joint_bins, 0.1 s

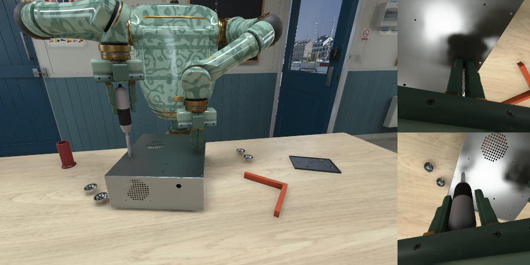R joints 93 34 -92 96 -125 110 4, 474 -161 254, -8 -3 -100, -37 93 0, 36. L joints 91 11 -115 84 109 -74 96, 460 33 118, 0 0 -100, -1 100 0, 6. Torso joints 373. Base. Camera 981 -32 364, -93 13 -35, 14 99 -1

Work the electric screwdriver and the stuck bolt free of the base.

128 128 128 128 128 128 128 82 128 128 128 128 128 128 128 7 128 128 128 128
